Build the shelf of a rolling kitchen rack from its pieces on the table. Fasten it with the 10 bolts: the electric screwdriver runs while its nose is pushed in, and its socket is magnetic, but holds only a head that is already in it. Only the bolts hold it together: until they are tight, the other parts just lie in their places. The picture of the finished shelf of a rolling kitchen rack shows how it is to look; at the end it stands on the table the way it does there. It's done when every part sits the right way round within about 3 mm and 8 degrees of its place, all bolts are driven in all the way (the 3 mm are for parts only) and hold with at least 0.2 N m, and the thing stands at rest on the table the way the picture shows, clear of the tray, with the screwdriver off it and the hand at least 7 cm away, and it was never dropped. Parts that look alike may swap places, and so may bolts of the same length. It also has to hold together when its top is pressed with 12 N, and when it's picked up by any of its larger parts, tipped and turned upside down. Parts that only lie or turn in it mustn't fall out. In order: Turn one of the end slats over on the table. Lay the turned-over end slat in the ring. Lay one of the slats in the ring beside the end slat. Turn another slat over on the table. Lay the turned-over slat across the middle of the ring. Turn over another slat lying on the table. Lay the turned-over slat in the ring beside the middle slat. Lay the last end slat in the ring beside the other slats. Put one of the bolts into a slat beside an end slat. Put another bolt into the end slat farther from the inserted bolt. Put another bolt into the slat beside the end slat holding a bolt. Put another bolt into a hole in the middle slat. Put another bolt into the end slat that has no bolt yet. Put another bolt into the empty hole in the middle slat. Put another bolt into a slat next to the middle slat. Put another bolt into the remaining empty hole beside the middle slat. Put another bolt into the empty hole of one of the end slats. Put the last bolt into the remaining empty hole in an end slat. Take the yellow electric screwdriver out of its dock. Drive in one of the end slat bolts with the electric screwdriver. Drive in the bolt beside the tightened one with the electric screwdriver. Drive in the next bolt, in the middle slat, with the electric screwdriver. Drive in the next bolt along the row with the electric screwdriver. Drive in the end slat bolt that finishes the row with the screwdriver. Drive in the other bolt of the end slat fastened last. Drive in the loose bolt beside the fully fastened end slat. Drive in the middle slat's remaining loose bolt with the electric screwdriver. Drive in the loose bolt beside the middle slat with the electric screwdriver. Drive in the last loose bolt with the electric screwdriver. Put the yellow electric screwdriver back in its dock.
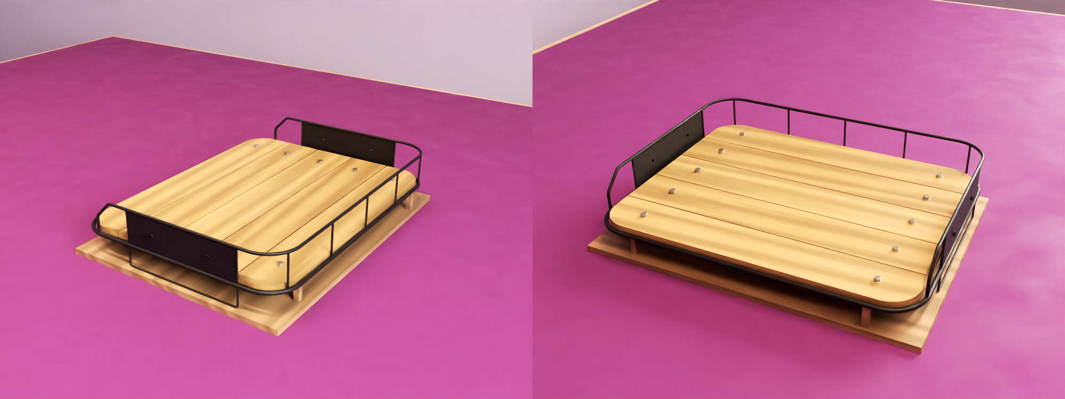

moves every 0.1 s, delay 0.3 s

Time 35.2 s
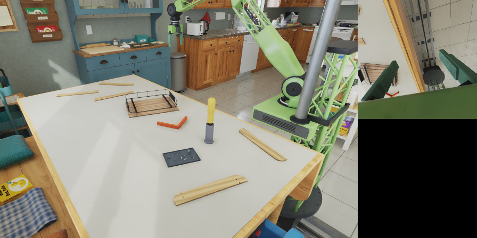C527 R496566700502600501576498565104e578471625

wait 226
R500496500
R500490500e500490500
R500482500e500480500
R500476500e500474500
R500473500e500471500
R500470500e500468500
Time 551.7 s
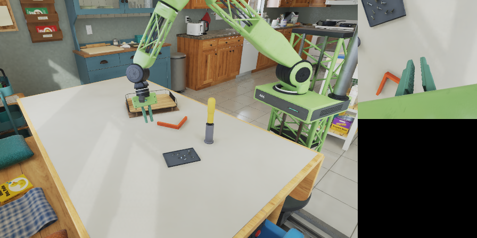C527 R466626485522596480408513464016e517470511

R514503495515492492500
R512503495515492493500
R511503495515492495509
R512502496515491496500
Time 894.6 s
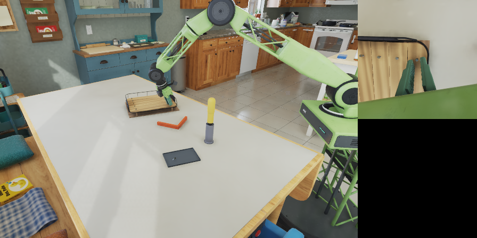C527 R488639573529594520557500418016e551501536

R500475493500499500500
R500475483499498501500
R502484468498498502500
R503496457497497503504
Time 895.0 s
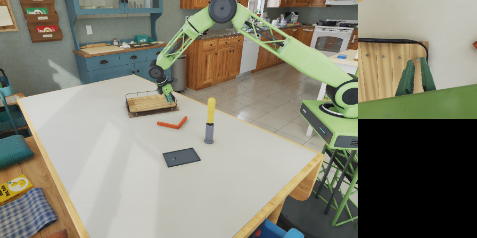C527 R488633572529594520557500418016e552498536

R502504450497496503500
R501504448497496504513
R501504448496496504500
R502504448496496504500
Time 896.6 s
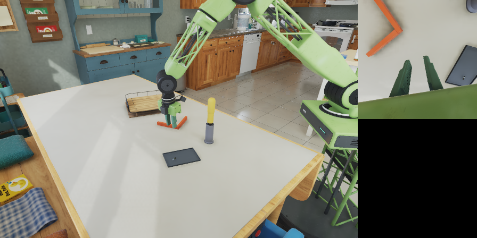C527 R492633489507599507573500432030e559479489

R502510448497497503500
R502513451497498502500
R502516463498499502500
R502518475498499501500
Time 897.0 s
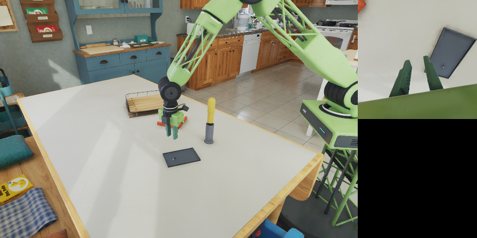C527 R493636463502600502577500436030e560480472

R501515487
R500510496
R500505500
hold
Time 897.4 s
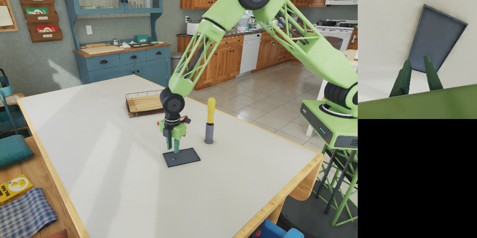C527 R494643451500600500578500437030e558483465

R500501501
hold
hold
hold
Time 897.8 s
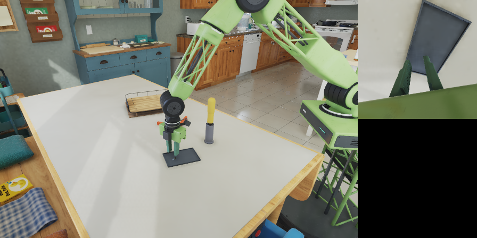C527 R494644451500600500578499437030e557485464

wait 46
R500500500500500500505
R502498500500497500500
R505495500500494500523
R508491501500490501500
R511488501500485500500
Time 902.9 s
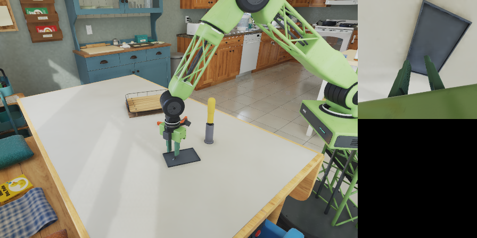C527 R494645451500600500578499438035e557485465

R514486501500483500500
R515485501500482500500
R515485502500482500500
R513484502500482500500
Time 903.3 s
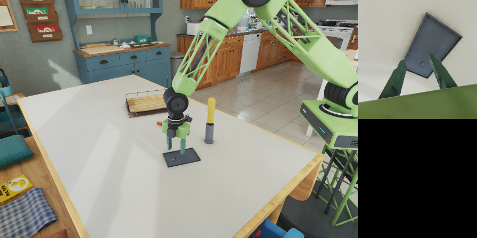C527 R499640451500600500590500456056e561480465

R511488501500486500500
R507492500500490500500
R504496500500494499500
hold
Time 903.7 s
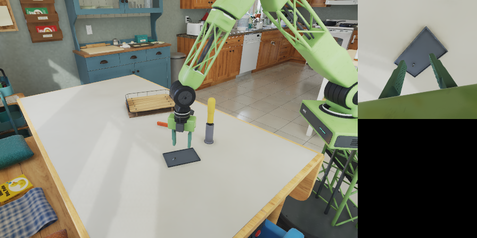C527 R504634452500600500598500478056e566474466

R501500500
hold
hold
hold
hold
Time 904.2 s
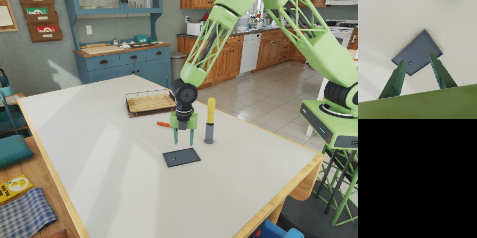C527 R506632452500600500599499485056e567472466

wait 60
B500500502
B500500511
B500500520
B500500521
B500500512
hold
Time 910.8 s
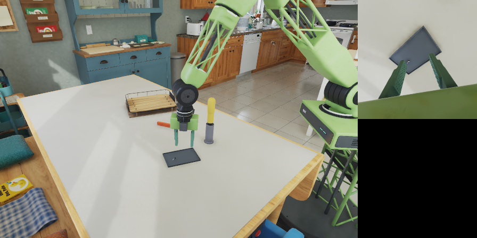C527 R507632448501600500599499487056e568472464

hold
hold
hold
hold
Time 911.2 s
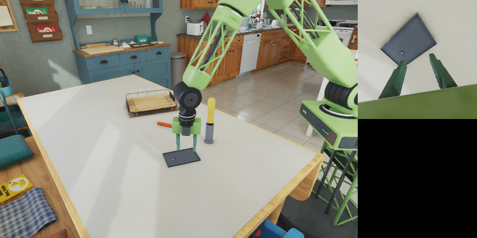C527 R508632442501600500599499490056e569472458

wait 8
R499500500500502500500
R497501501500505500474
R495503502500509500500
R493505503500513500500
R491505503500516500500
R490505503500517500500
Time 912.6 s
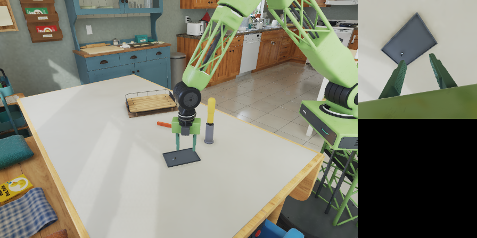C527 R507632442501600500599499486053e569472459

R490505503500517500500
R490505503500517500500
R490505502500517500500
R490505502500517500500
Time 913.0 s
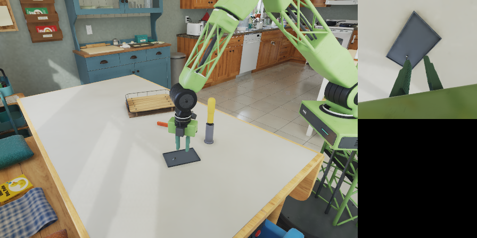C527 R504635443500600499594499465030e566475459

R490506503500517501500
R490506503500516501500
R492508503500513500500
R495513502500509500500
